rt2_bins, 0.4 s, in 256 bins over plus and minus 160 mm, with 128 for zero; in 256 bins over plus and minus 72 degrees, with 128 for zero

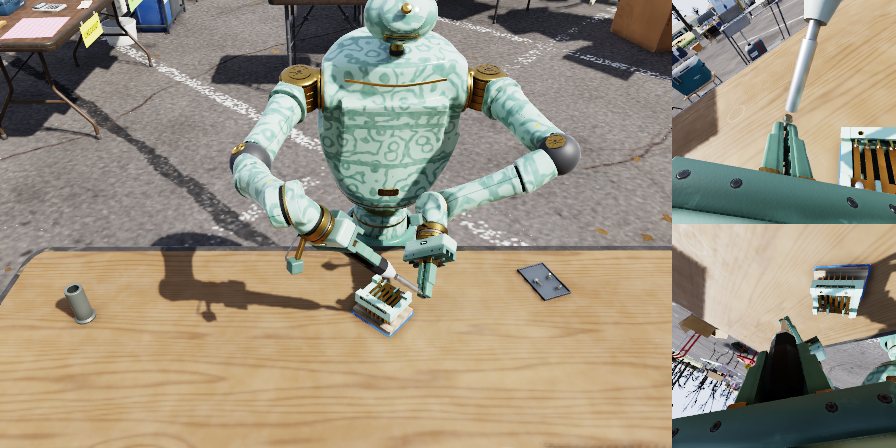R 625 -98 1016, -11 70 -71, -63 -60 -49, 33. L 598 32 891, 89 -21 -40, -43 -68 -60, 4. Base. Camera 1357 -170 1695, -78 1 -63, 2 100 0

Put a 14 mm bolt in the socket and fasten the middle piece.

0 128 128 128 128 128 128 254 128 124 131 128 128 128 255 128 128 128
